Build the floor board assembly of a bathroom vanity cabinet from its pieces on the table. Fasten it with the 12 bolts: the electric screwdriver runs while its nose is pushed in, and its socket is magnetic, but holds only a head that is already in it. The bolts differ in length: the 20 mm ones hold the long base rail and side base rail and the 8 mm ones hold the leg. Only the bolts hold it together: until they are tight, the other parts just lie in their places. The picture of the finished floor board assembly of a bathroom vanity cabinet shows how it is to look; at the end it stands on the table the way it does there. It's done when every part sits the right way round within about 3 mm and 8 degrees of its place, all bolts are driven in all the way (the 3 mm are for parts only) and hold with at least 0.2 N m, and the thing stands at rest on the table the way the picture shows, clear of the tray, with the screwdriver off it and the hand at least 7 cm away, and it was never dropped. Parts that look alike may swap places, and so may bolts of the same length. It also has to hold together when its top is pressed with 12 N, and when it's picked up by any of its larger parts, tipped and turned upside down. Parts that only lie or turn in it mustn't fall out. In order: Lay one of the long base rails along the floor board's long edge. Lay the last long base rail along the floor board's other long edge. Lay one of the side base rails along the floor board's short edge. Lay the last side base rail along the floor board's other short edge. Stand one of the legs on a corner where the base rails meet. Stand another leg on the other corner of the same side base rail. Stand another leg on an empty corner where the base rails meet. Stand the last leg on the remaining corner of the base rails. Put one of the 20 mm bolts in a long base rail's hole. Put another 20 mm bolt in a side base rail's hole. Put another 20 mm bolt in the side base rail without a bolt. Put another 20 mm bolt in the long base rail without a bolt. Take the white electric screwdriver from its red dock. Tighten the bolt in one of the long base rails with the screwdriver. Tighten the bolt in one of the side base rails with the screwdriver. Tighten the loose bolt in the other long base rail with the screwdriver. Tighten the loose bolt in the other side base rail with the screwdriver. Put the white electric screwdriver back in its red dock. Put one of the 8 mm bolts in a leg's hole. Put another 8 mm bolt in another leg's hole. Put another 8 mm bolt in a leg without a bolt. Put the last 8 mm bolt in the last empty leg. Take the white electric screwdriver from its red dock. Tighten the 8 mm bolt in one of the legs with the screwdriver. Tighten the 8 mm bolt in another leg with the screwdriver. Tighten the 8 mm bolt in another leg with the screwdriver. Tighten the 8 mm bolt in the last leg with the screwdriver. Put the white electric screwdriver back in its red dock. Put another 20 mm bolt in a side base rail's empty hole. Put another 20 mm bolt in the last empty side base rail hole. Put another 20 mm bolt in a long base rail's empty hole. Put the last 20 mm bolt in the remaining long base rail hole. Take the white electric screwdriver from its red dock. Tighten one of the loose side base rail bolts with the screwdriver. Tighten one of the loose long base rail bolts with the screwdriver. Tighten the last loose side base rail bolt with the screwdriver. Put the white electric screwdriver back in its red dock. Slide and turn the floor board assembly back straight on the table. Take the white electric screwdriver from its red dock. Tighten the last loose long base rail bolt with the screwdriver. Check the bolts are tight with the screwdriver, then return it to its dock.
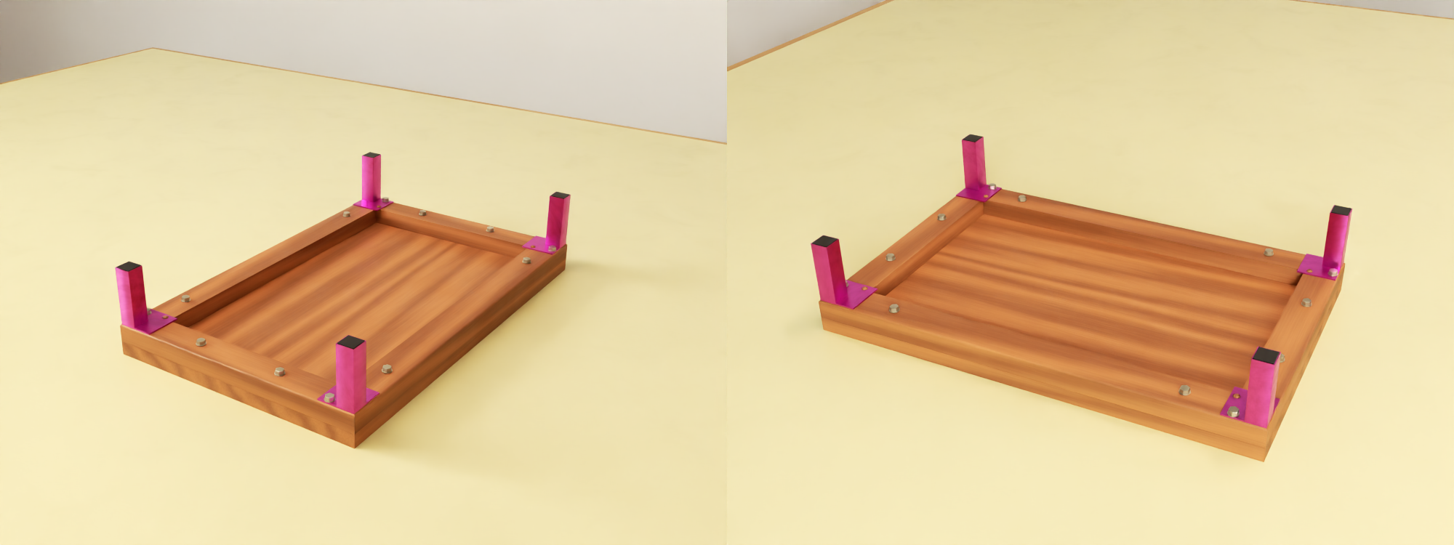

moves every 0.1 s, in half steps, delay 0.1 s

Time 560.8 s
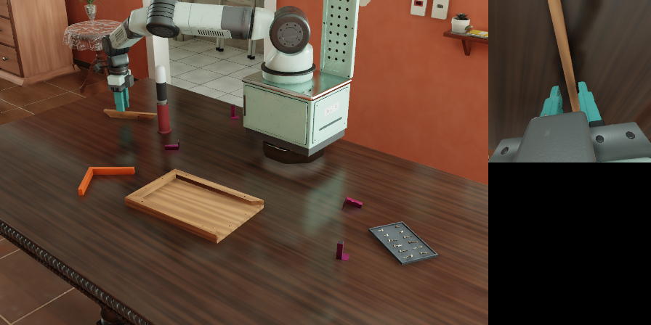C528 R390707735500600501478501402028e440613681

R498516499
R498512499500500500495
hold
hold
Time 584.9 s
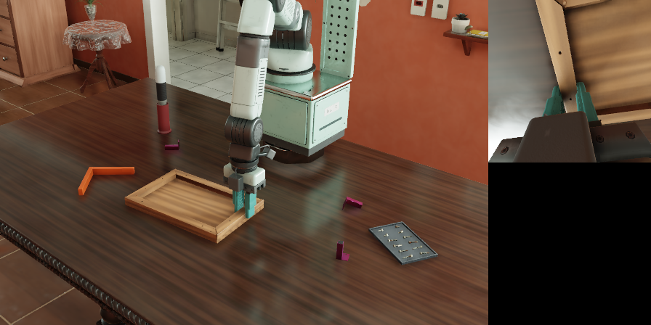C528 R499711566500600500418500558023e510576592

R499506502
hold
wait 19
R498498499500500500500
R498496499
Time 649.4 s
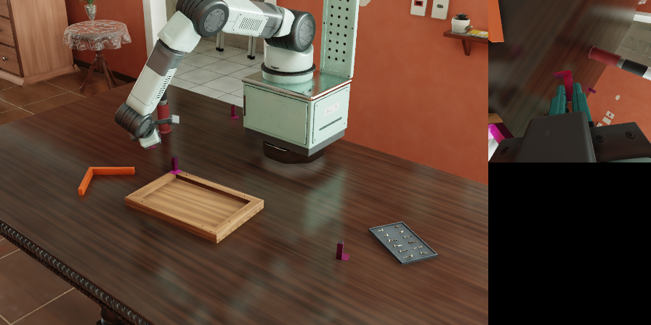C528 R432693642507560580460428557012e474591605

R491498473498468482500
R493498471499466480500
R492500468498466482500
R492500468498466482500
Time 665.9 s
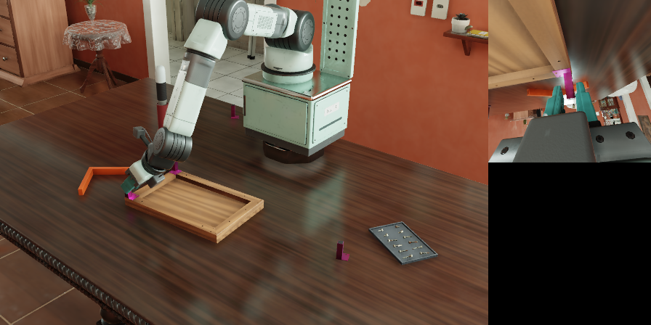C528 R423700583443571541441500419022e486592595

R512464510498502496518
R522464529495506492500
R529470550490510489500
R537480572487514484500
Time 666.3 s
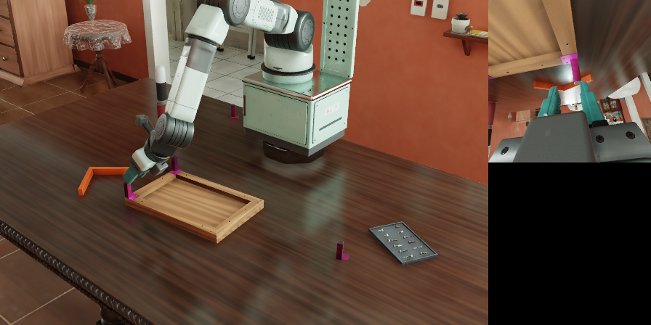C528 R426693587446574541439500421039e487584598

R541486587483518479500
R544490593483518479500
R544490598481520478500
R544488601480520480500
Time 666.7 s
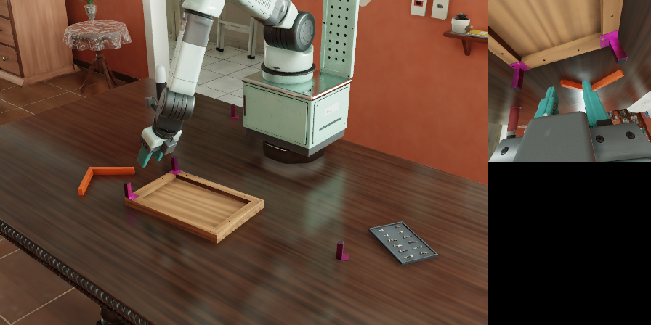C528 R435690604461585537430499428040e484570608

R542488597480520480500
R543488595480518480500
R541488594477518480500
R539486597476520482500
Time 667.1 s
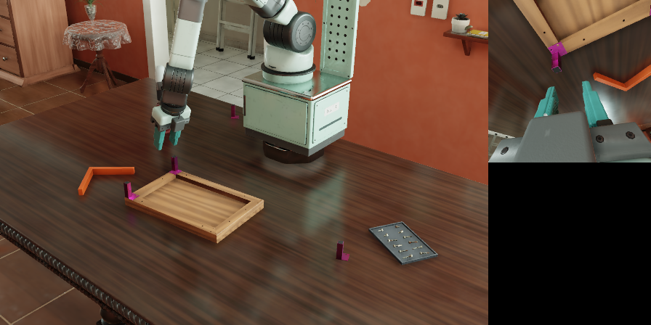C528 R444688624478594527421500438040e481558624

R539486594478520483500
R541488591477518485500
R540490593477518485500
R532492593480518487500
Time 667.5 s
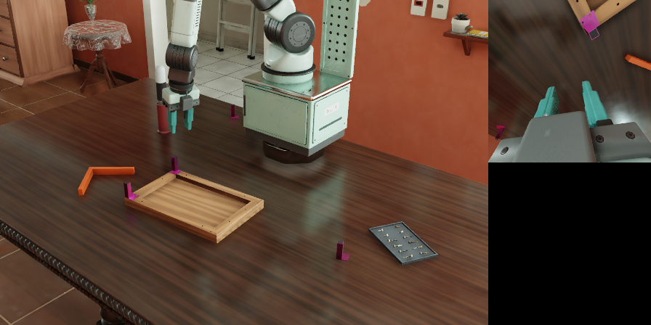C528 R452685644492599512414499450040e477550645

R524494599483520489500
R517500602486518493500
R508506601491518496500
R502512606497518498500
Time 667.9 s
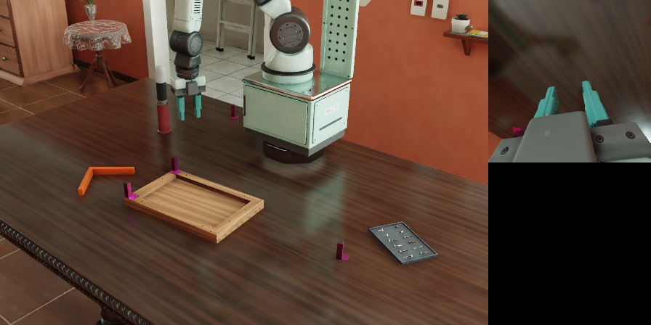C528 R457684664499600501408500461040e475547671

R502514606501518498500
R505514609501518498500
R510512602500518500500
R517512602502518501500
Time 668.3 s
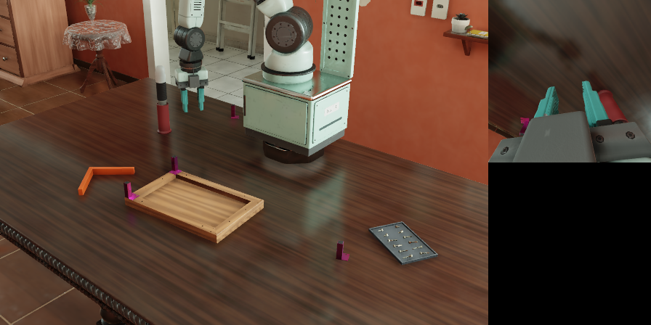C528 R458687686501600500404500474040e475549689

R528514604502518501500
R536514598500518500500
R547516596500518500500
R554516593500518500500
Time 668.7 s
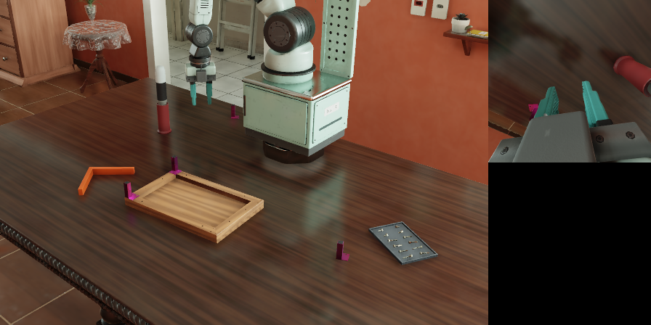C528 R464690707500600500401500486040e480552704

R561516590501518498500
R565514583503518499500
R568514578502516501500
R561512564500514500500
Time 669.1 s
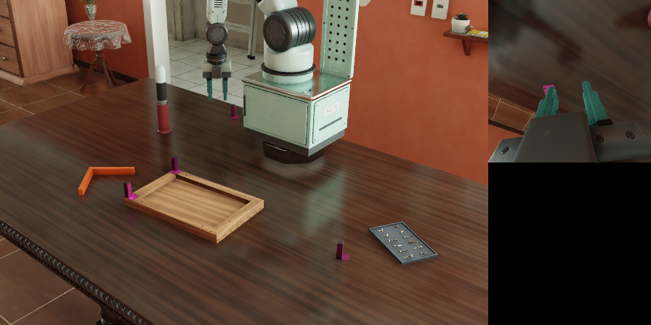C528 R477693725500600500400500499040e488554717

R552510553500512500500
R536506533500508500500
R523504520
R511502509501502498500
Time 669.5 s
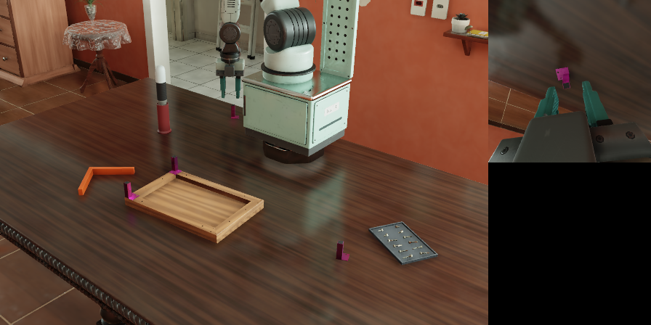C528 R487695734500600500400500506040e496556726

hold
hold
hold
hold
hold
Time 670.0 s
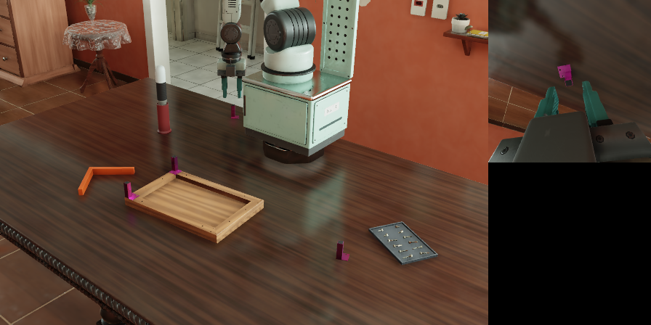C528 R488696735501600500400501507040e497556727

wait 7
R500502500500500500488
R500506500
R502512501
R501524503
R502534504
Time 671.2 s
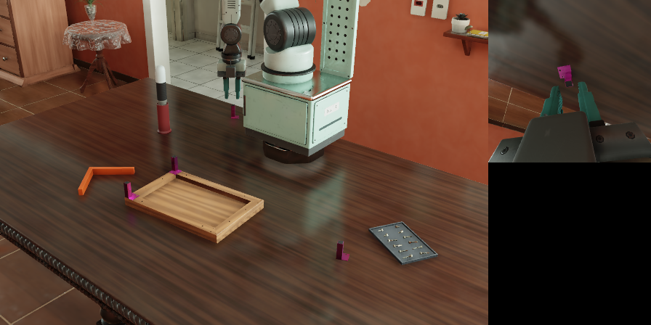C528 R488697735501600500400501507028e495557727

R503540502500498500500
R503538502
R502532501
R500522500502500501500
